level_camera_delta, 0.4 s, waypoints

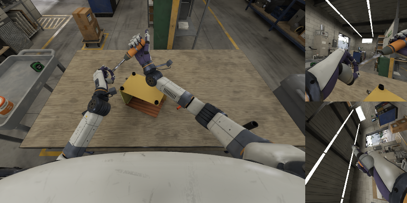R -84 254 516, -46 -89 2, -16 10 98, 0, tips 66 95 79, 22 44 80, 5 40 76, -11 36 73, -29 47 76. L -221 424 457, 31 40 86, 58 64 -51, 0, tips 18 -41 106, 19 -53 107, 6 -44 66, -10 -42 58, -21 -41 53. Base. Head 0 58. Camera 719, 0 85 53, 100 0 0

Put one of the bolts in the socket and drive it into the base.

R499499500499501499500t497501501i500501497m500501495r500501495l500499498 L500498500517473510500t502498499i501503498m500500501r500500501l500500501
